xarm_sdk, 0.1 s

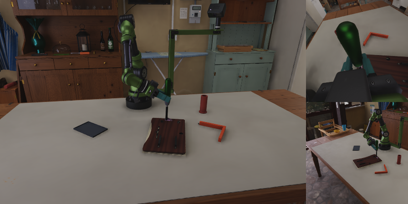R 283 124 144, 1 87 -50, 100 -2 0, 33. Camera 1257 -93 507, -92 14 -36, 15 99 0
arm.set_servo_cartesian([282.9, 123.8, 143.6, -179.9, -60.1, 89.0])
arm.set_gripper_position(296)

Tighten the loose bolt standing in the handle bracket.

arm.set_servo_cartesian([282.8, 123.9, 140.6, -180.2, -60.0, 89.3])
arm.set_gripper_position(0)
